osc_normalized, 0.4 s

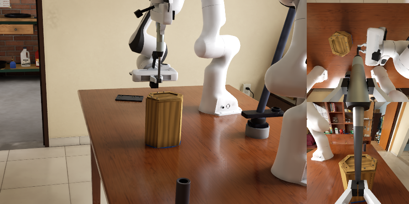R 424 -117 231, 0 100 -10, 100 0 0, 2. L 426 -105 441, 1 0 -100, 0 -100 0, 31. Camera 859 1435 626, -25 -92 -29, -97 25 3

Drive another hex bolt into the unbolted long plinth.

[-0.002, 0.001, -0.006, 0.000, 0.000, 0.000, 0.75, 0.000, 0.000, 0.000, 0.000, 0.000, 0.000, 0.46]
